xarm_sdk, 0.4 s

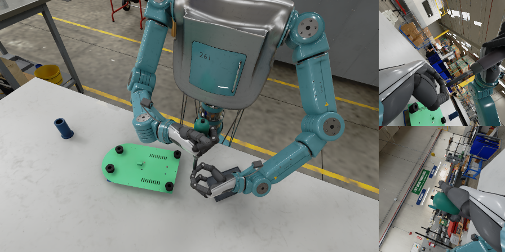R 479 114 1140, -52 72 45, 79 61 -7, 0, tips 66 96 78, 21 36 84, 4 30 66. L 509 63 942, -17 -96 23, -98 18 3, 0, tips 18 -39 107, 20 -51 108, 6 -44 70. Base. Camera 790 129 1490, -61 -19 -77, -38 92 7
right.set_servo_cartesian([479.4, 113.6, 1140.4, -8.3, -62.7, -45.1])
right.set_gripper_position(0)
right.move_thumb(65.7, 95.9, 77.8)
right.move_index(20.9, 35.8, 83.8)
right.move_middle(4.5, 30.1, 66.0)
left.set_servo_cartesian([508.8, 63.0, 941.7, 7.8, -76.4, 72.0])
left.set_gripper_position(0)
left.move_thumb(18.3, -38.8, 106.7)
left.move_index(19.8, -50.9, 108.3)
left.move_middle(6.0, -43.7, 69.9)
base.move(0.0, 0.0, 0.0)

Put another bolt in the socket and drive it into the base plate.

right.set_servo_cartesian([479.2, 113.8, 1141.0, -8.3, -63.0, -45.0])
right.move_thumb(64.5, 96.0, 80.3)
right.move_index(21.9, 36.1, 71.1)
right.move_middle(5.5, 34.5, 56.9)
left.set_servo_cartesian([508.8, 62.5, 943.3, 7.6, -76.4, 72.1])
left.move_thumb(17.9, -40.1, 106.0)
left.move_index(19.9, -49.3, 107.4)
left.move_middle(5.9, -43.7, 70.7)
